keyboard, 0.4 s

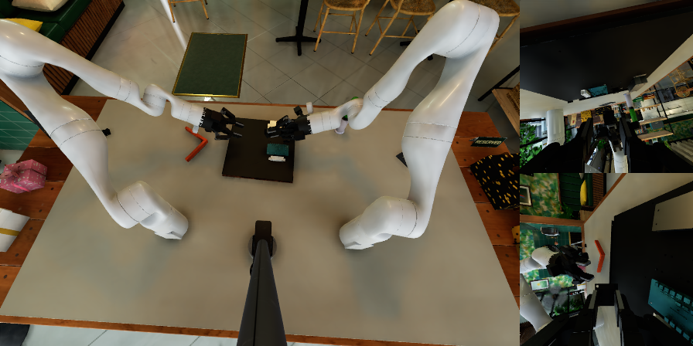R 59 684 527, -92 39 5, 39 92 -2, 22. L -93 683 537, 88 47 -4, 16 -21 97, 37. Camera 805, 0 89 45, 100 0 0

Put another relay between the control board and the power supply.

R> a1 f5 w7 i11 q7 l12 x22 L> a89 f4 w11 i16 e10 j8
